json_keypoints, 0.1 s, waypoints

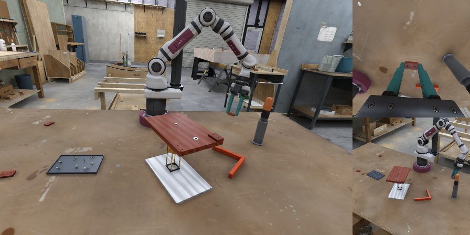R 103 374 101, 15 -20 -97, 78 63 -1, 35. Camera 910 -54 407, -91 16 -38, 15 99 7
{"arm": {"points": [85.7, 398.7, 216.9, 81.8, 356.9, 101.1, 124.9, 391.6, 100.3]}}

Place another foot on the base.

{"arm": {"points": [152.3, 384.8, 238.2, 152.5, 344.8, 122.4, 190.8, 376.3, 122.1]}}
